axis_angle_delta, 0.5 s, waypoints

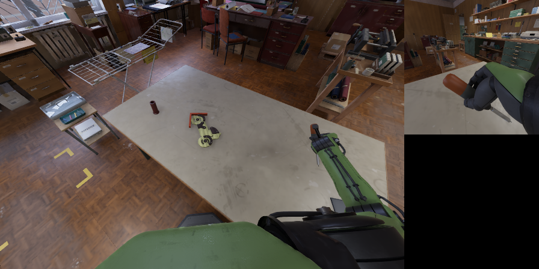R 485 -659 904, 57 -16 -80, -3 -98 17, 28, tips 16 25 124, 23 68 125, 6 68 125, -10 44 55. Base. Head -5 54. Camera 123 -8 1504, 59 -5 -81, -9 -100 0

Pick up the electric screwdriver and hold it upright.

position: 0.4 4.3 1.4; rotation: 0.02 -0.33 0.95 20.1; gripper: 1.4; thumb: 0.3 2.9 -1.0; index: -0.1 -1.5 -0.4; middle: 0.0 -1.3 -0.5; ring: 0.0 0.0 0.0
base: 0.0 0.0 0.1
head: -0.5 -0.6
